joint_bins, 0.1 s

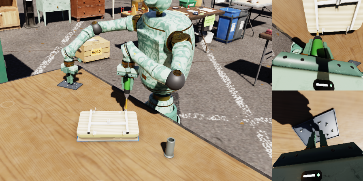R joints 86 40 -101 73 108 -81 24, 561 -292 31, 0 0 -100, -56 83 0, 13. L joints 75 53 -64 131 131 -131 -9, 382 213 196, 1 0 -100, 77 -64 1, 33. Torso joints 293. Base. Camera 963 1350 849, -43 -77 -47, -89 46 6

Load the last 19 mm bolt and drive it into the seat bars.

126 128 132 129 126 126 97 31 128 128 128 128 128 128 128 54 128 128 128 128
